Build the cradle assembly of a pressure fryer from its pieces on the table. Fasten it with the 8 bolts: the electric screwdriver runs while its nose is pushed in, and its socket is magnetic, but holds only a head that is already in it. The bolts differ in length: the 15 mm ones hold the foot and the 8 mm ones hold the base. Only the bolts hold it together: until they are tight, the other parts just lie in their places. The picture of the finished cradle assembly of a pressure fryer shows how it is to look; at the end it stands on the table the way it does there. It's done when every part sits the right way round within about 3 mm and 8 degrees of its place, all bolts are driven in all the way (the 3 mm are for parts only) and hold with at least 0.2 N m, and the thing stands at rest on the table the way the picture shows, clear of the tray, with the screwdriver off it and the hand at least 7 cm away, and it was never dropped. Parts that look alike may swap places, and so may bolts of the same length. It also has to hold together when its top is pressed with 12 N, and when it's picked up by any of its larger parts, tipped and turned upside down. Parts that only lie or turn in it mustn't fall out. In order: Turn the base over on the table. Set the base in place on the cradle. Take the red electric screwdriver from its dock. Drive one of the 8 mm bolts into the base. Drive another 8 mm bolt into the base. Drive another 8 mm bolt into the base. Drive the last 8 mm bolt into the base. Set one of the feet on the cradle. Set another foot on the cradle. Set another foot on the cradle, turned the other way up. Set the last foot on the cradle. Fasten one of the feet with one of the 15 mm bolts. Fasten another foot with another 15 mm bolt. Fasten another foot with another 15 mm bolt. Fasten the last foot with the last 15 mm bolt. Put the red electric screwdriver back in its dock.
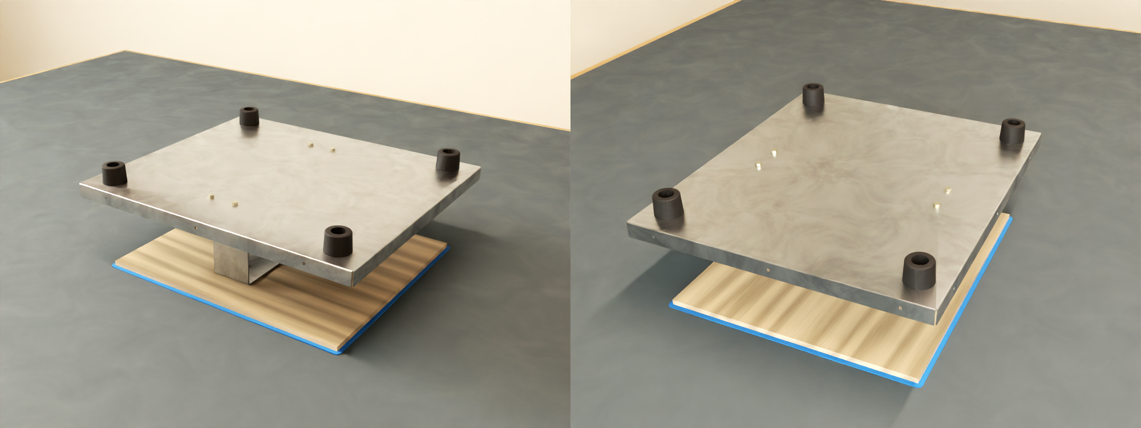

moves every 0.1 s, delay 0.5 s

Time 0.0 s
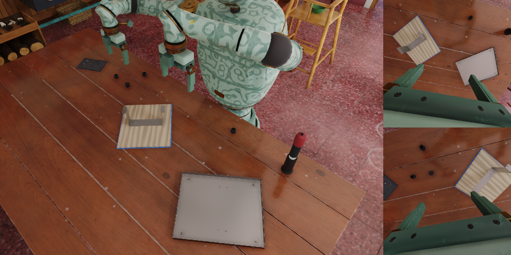C548 R416684521501600500572499431110e427651588 L486651436501600500573499432110e554607415

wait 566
B500505505
B500516516
L503500498 B500528529
R504498497 B499540541
B498550551
L502499500 B497557558
B497561563
B497562564
B497560561
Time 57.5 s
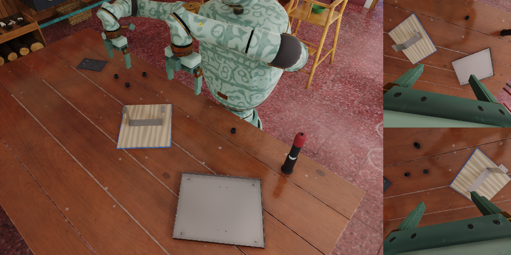C548 R420684511501600500575499434110e429651578 L494651429501600499576499435110e564607411

B498554555
B499546547
B499536537
B500524524
hold
